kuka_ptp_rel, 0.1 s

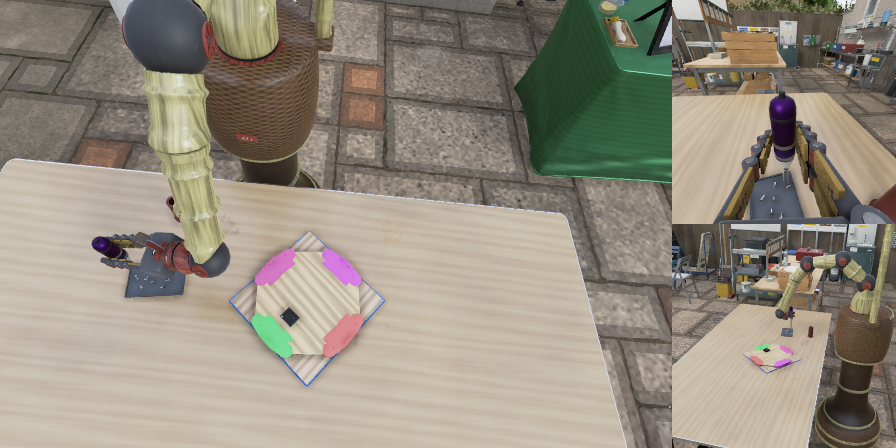R joints -1 50 40 70 -75 72 -24, 582 -242 153, -11 -92 -37, -99 9 6, 34. Torso joints 359. Base. Camera 858 241 959, -45 4 -89, -7 99 8

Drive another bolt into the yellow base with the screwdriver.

PTP_REL {A1 0.32, A2 0.33, A3 -0.96, A4 -0.13, A5 0.15, A6 -0.93, A7 -4.22}
GRIP(20.5)
